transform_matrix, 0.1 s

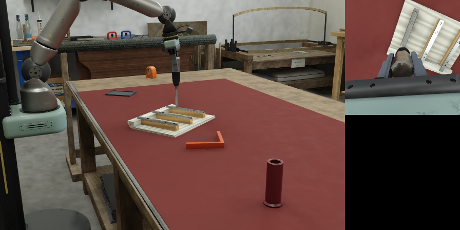R 608 -148 213, 15 -9 -98, -50 -86 0, 33. Base. Camera -37 -1747 496, 35 90 -28, 93 -37 -2
matrix: 0.850 -0.505 0.152 0.608 -0.496 -0.863 -0.093 -0.148 0.178 0.003 -0.984 0.213; gripper: 0.033
base: 0.000 0.000 0.000

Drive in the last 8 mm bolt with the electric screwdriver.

matrix: 0.850 -0.505 0.152 0.608 -0.497 -0.863 -0.090 -0.148 0.177 0.001 -0.984 0.214; gripper: 0.000
